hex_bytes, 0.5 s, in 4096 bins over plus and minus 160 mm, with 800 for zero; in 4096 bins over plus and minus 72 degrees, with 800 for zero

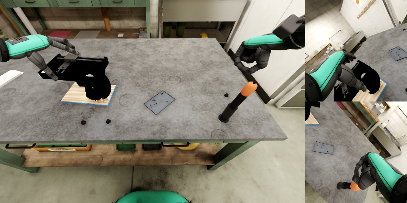R 283 252 341, 0 100 1, -28 -1 96, 0, tips 18 41 106, 19 51 107, 7 44 65, -10 42 57, -21 41 52. L -298 253 377, 24 91 35, -51 42 -75, 96, tips 15 9 124, 21 -102 125, 4 -102 125, -13 -103 122, -28 -101 104. Base. Camera 533, 0 77 64, 100 0 0

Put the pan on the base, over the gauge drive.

800800800800800800FFF800800800800800800800800800800800800800800800800800800800800800000800800800800800800800800800800800800800800800927FA8802
